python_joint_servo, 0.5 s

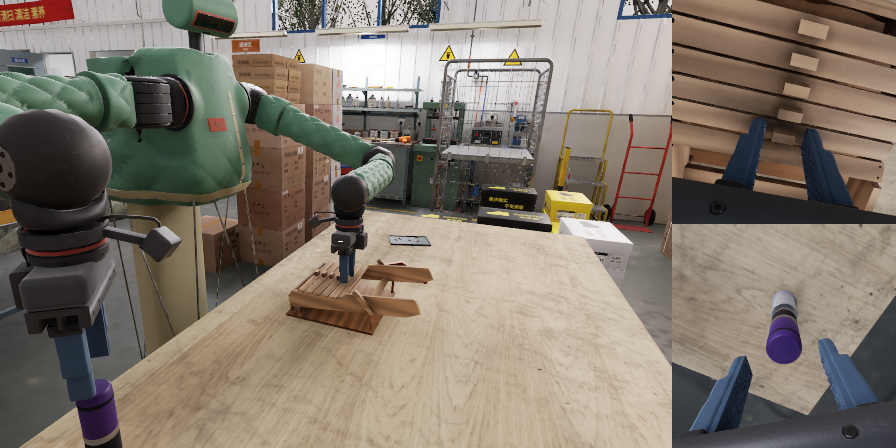R joints 90 92 -93 91 -90 86 -41, 593 -842 986, -1 0 -100, 64 -77 0, 58. L joints 69 8 -87 95 69 -92 86, 654 -223 842, 0 0 -100, 0 100 0, 32. Torso joints 691. Camera 946 -1071 1248, -34 89 -29, 93 37 3
right.servo_j([1.564, 1.606, -1.632, 1.580, -1.577, 1.500, -0.723])
right.gripper.move(0.058)
left.servo_j([1.212, 0.136, -1.515, 1.656, 1.206, -1.599, 1.503])
left.gripper.move(0.032)
torso.move(0.691)

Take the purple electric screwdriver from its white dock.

left.servo_j([1.235, 0.136, -1.488, 1.674, 1.232, -1.632, 1.512])
